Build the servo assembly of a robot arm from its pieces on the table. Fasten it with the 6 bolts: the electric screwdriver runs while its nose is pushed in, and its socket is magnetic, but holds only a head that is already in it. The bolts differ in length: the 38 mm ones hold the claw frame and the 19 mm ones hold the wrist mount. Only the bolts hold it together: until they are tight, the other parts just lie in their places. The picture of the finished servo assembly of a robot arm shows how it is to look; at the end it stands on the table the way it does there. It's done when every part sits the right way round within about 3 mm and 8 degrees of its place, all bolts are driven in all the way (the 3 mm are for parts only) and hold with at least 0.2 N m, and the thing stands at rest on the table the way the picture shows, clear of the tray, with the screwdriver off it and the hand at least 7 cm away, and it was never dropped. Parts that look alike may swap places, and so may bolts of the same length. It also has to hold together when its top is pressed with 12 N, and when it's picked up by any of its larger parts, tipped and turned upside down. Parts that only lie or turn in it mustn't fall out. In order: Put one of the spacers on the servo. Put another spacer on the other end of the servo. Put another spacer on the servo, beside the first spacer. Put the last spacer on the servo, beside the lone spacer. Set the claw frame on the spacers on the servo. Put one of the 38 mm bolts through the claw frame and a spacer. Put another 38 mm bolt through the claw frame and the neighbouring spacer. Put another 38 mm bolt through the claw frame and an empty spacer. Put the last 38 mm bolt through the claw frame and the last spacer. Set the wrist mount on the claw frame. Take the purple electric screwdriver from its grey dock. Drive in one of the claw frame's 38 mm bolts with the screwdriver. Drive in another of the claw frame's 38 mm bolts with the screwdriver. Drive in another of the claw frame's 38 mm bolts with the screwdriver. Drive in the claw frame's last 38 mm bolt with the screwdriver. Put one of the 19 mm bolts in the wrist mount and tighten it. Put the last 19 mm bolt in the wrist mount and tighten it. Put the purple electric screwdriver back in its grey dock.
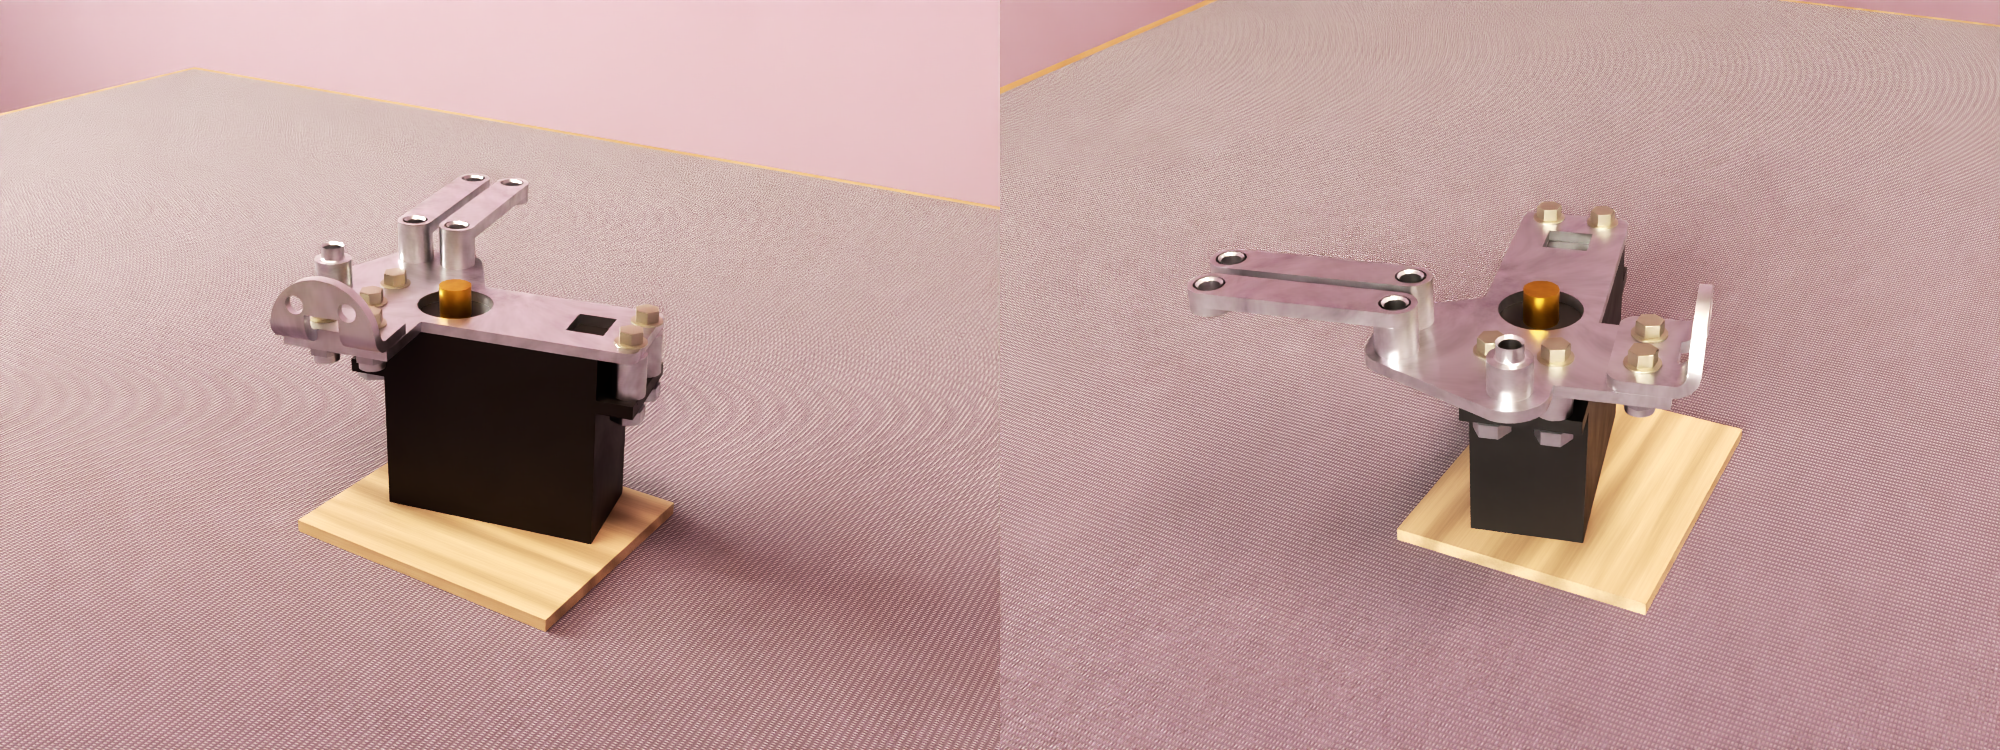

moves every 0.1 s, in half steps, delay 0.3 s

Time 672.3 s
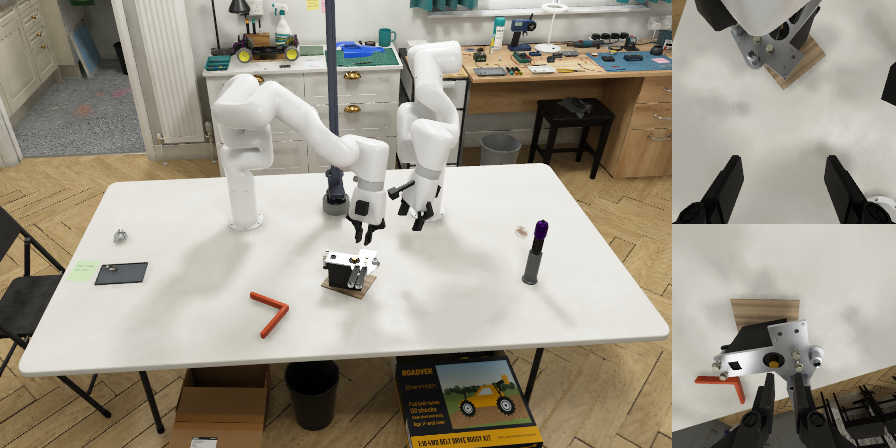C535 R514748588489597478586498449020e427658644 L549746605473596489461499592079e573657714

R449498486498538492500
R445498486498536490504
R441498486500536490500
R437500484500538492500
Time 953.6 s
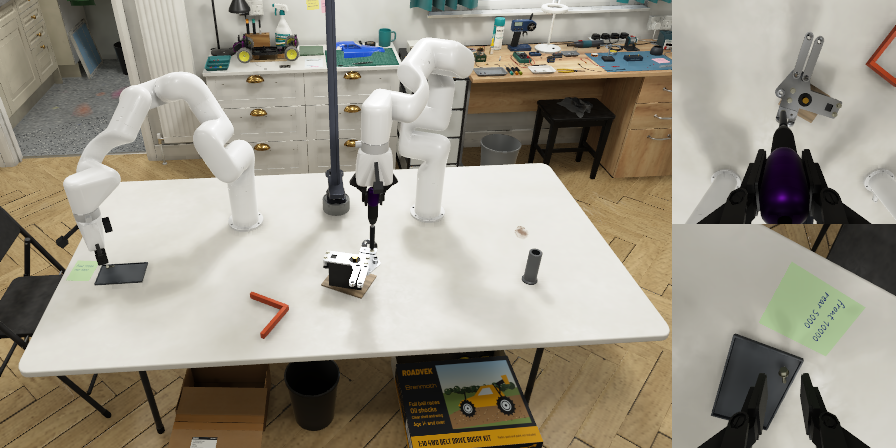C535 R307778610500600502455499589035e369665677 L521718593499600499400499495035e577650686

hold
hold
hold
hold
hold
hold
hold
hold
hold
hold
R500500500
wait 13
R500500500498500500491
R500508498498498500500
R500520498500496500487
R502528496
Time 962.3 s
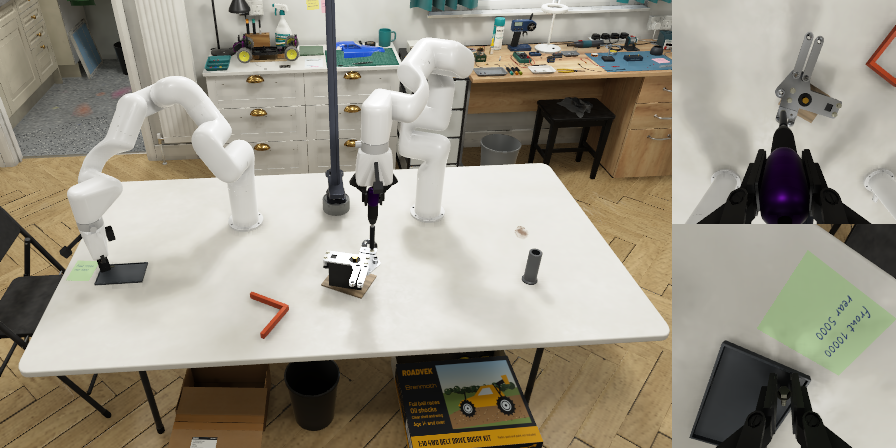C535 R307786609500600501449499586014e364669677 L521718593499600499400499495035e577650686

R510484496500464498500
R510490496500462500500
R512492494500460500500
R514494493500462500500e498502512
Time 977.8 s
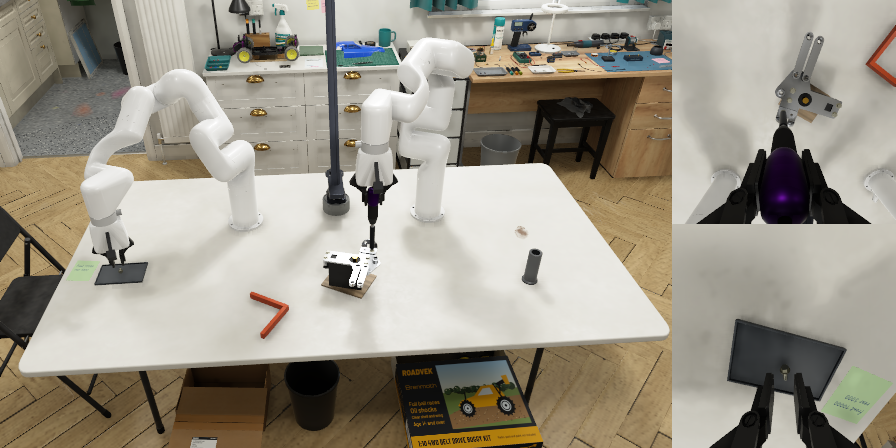C535 R322777602498600506404500474021e368666681 L521718593499600499400499495035e577650686

R500500504512536510500
R502498498510536512500
R500498498510536512500
R500500502510534512500
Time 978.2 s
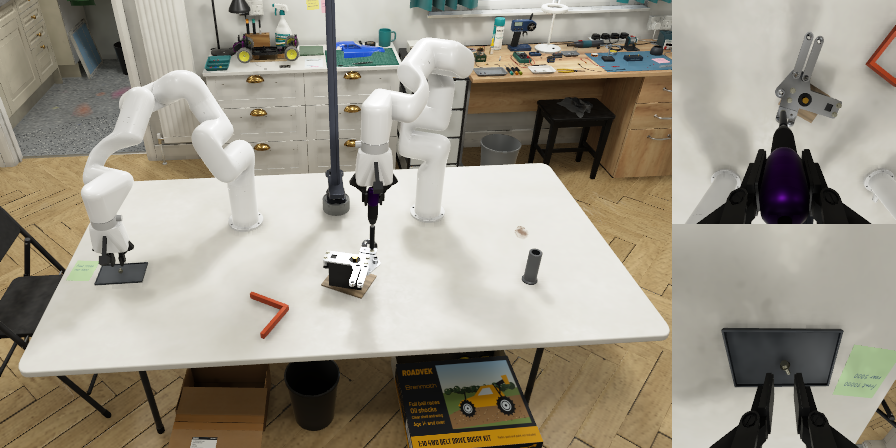C535 R322777602495599515400495498023e369665675 L521718593499600499400499495035e577650686

R500500500510534514500
R500500502510534514500
R498500502508534514504e497504480
R498500500509534516500
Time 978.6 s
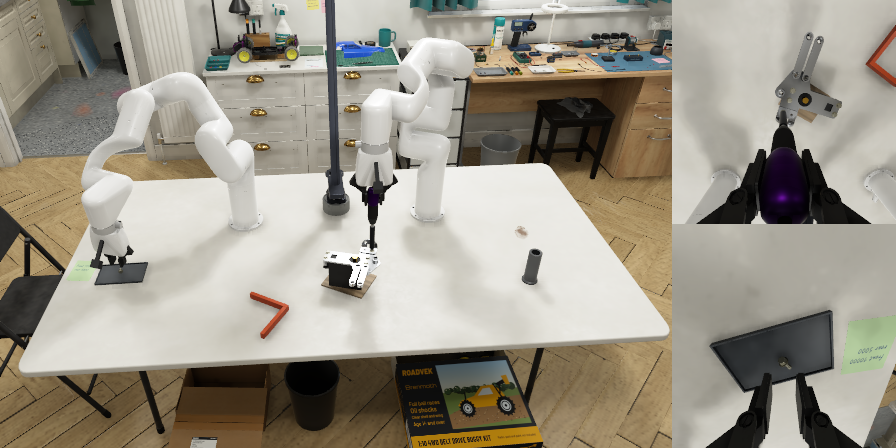C535 R322777602491597524404485523025e371664669 L521718593499600499400499495035e577650686

R500500500509534518500
R502500500509534518500
R498500500509534518500
R500502500509532518500
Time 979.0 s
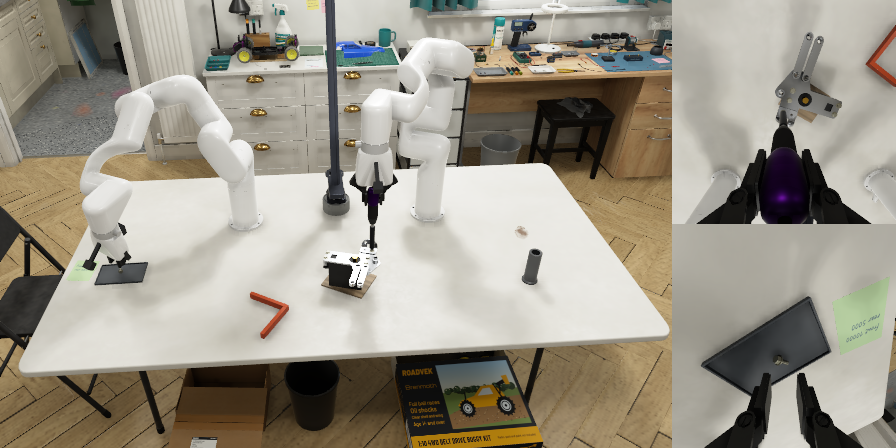C535 R321777603488594533415473545029e370665664 L521718593499600499400499495035e577650686

R500500500509532520500
R500498500507532522505e495508480
R502500500507530522500
R500498500507530522504
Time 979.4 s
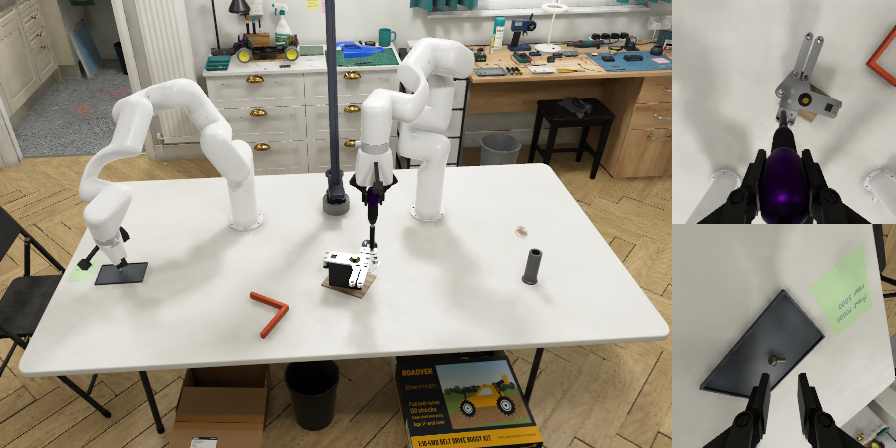C535 R321776603484589544436457564029e370666659 L521718593499600499400499495035e577650686

R502498498507530522500
R498500500507530524500
R500500502507530524500
R500500500505530526500
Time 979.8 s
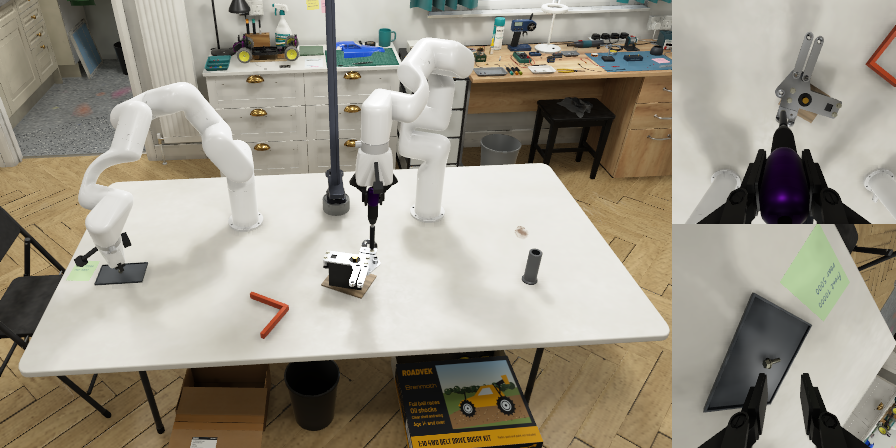C535 R321776603481584552461446574033e370668655 L521718593499600499400499495035e577650686

R500500500505528526500
R500502502505528526504
R500500500505526526500
R500500500505526528500e495516478
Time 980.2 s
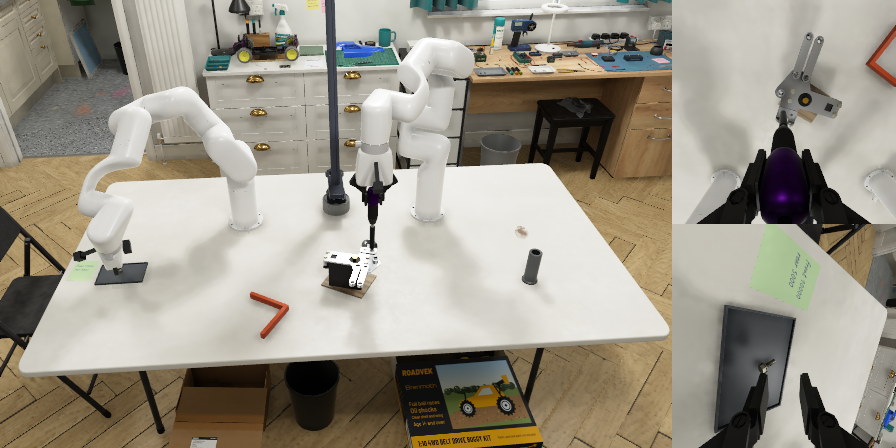C535 R321776604479578558485439577033e370670649 L521718593499600499400499495035e577650686

R502500498505526528500
R498500500505524528500
R498498498505524530497
R500502502505524530500
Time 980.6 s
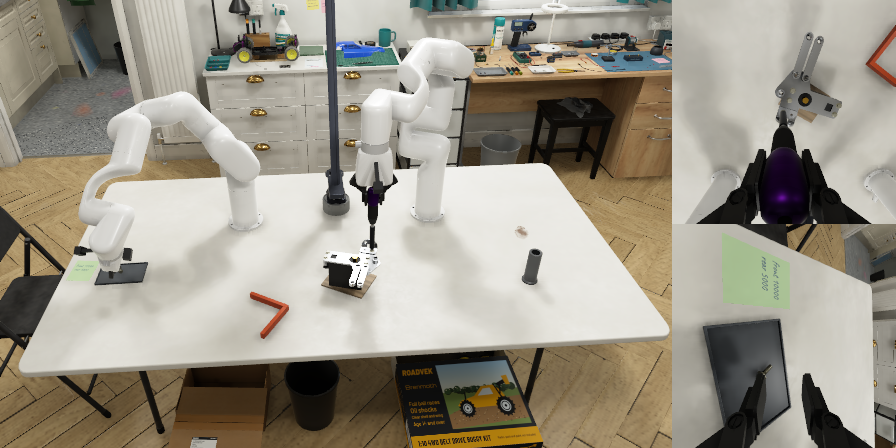C535 R322776604476572565514436575037e369673644 L521718593499600499400499495035e577650686

R500498500503524530500
R500500502503522532500
R502500498503522532500
R502500498503520532500
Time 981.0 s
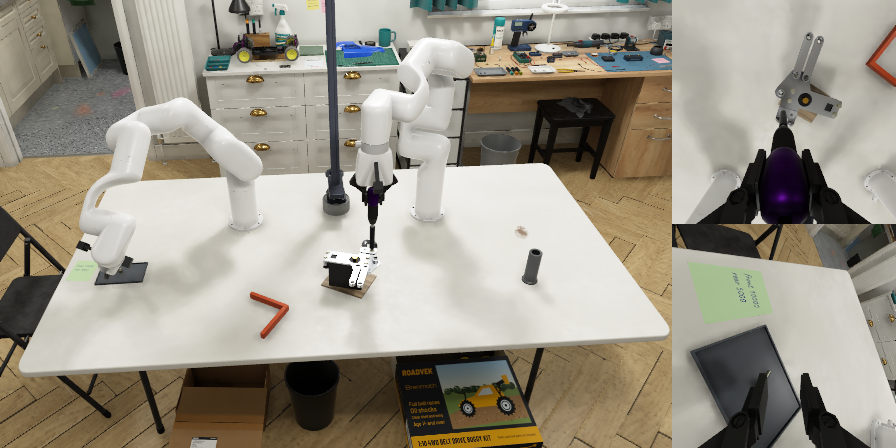C535 R322776604474564572541440569034e370676639 L521718593499600499400499495035e577650686

R498500502503520532500e499518480
R500498498501518534500
R500498500501520534500
R500498498501518534500
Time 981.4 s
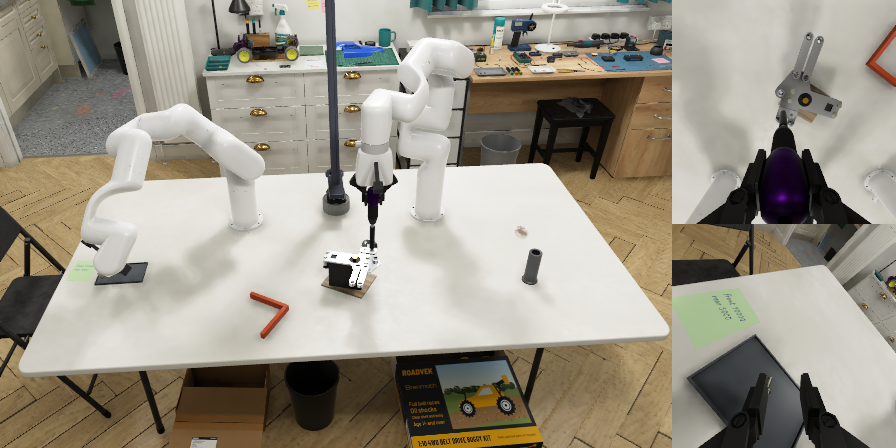C535 R322776604471556578564451559034e371679634 L521718593499600499400499495035e577650686

R498500500503518534500
R500500500503516534500
R500500500501516536500
R498502500501514534500
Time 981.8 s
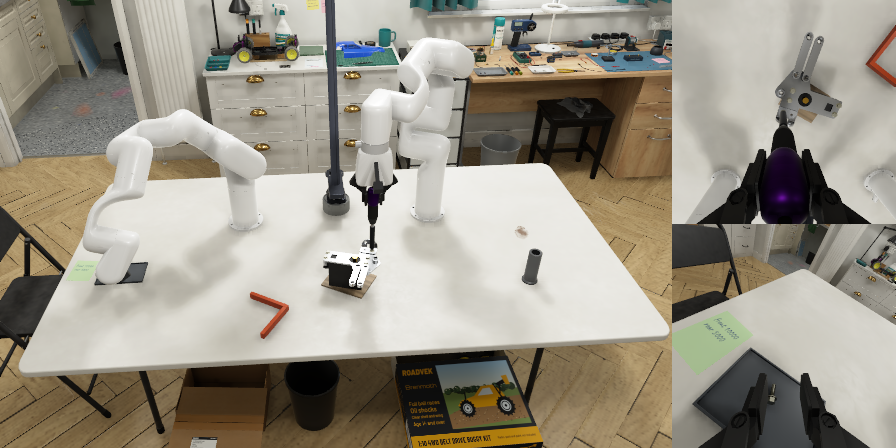C535 R322775604469548582582470548034e372683629 L521718593499600499400499495035e577650686

R500502500501512530500e499520484
R502500500501508524500
hold
hold
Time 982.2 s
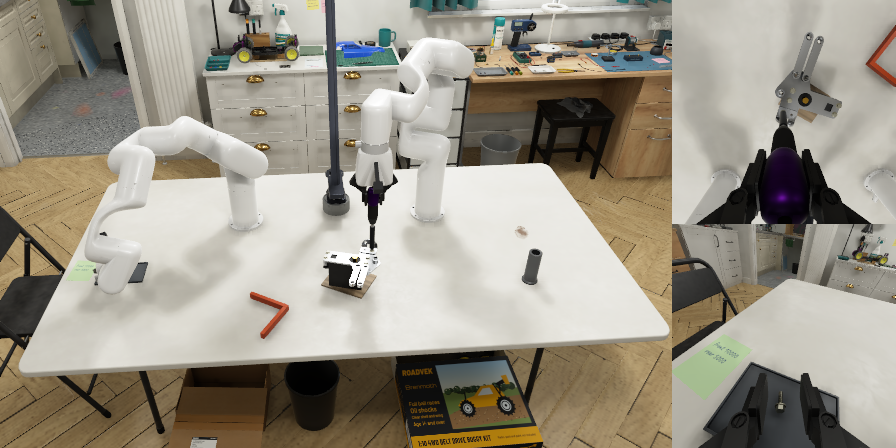C535 R322776603468538587593494537034e373687625 L521718593499600499400499495035e577650686

hold
R500500498500500500500
hold
hold
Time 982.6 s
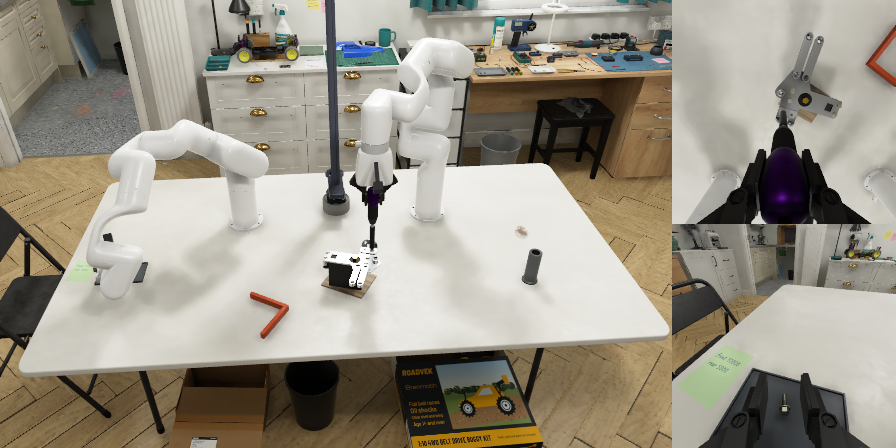C535 R322776604467536587593499536034e373688624 L521718593499600499400499495035e577650686

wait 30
R500500500500500500492
R500510502500498500500
R502522504500494500488
R504532506502492500500
R504532502502492500500
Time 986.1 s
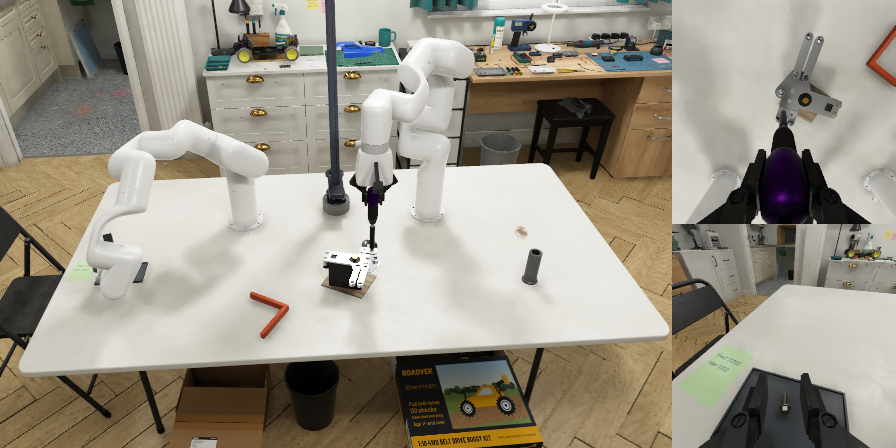C535 R322776603467536587593499536032e373688624 L521718593499600499400499495035e577650686

R502530502
R500522500
R498514500
R500508498498500500503
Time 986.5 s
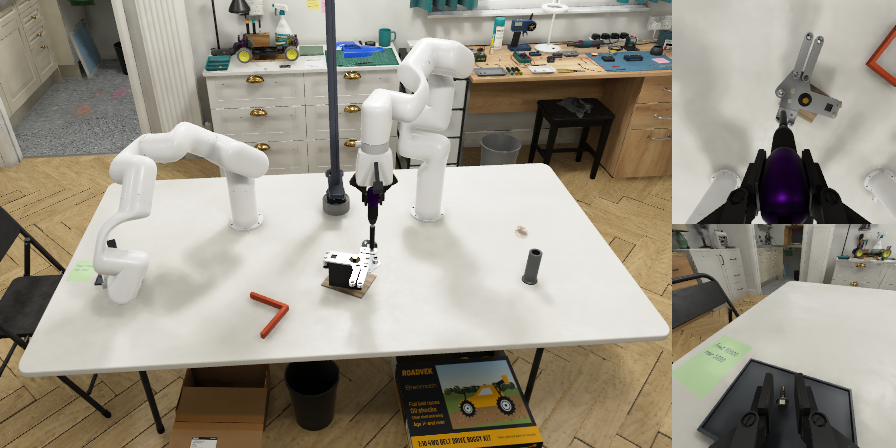C535 R323783604463535586591499540022e373690622 L521718593499600499400499495035e577650686

hold
hold
R500500500500500500497
hold
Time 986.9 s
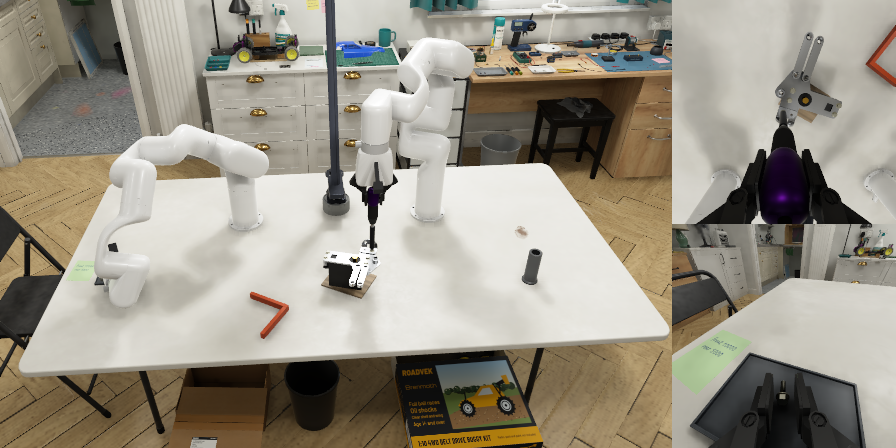C535 R323785604463536586592499540025e373691622 L521718593499600499400499495035e577650686

hold
hold
hold
hold
